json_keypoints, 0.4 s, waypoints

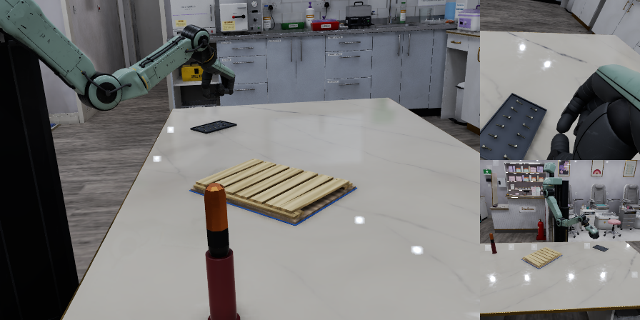R -85 675 127, -25 -5 -97, -19 98 0, 0, tips 23 45 128, 24 68 130, 8 53 89, -13 49 80. Base. Camera 1366 -94 445, -82 48 -32, 52 85 -5
{"arm": {"points": [-54.3, 681.1, 242.7, -83.0, 665.4, 126.8, -86.8, 685.1, 126.8], "thumb": [22.5, 44.8, 128.3], "index": [24.5, 68.4, 130.3], "middle": [7.9, 52.6, 89.5], "ring": [-13.3, 48.5, 79.6]}, "base": [0.0, 0.0, 0.000]}

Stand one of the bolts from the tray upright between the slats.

{"arm": {"points": [-53.4, 681.2, 138.6, -82.0, 665.1, 22.8, -86.0, 685.2, 22.7], "index": [24.7, 68.2, 130.2], "middle": [7.9, 51.9, 89.4], "ring": [-13.3, 47.9, 79.8]}}
